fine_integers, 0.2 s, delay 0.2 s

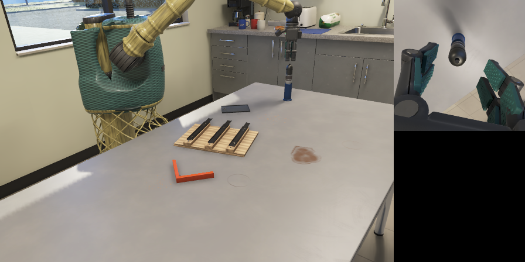R 900 -9 1002, 0 0 -100, 5 100 0, 70. Base. Camera 678 -1735 1374, -16 89 -42, 99 15 -6
90042,-913,100242,-780,-31363,23,7012,0,0,0

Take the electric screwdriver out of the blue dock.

90186,-1013,96404,-782,-31355,29,7012,-3,0,-2
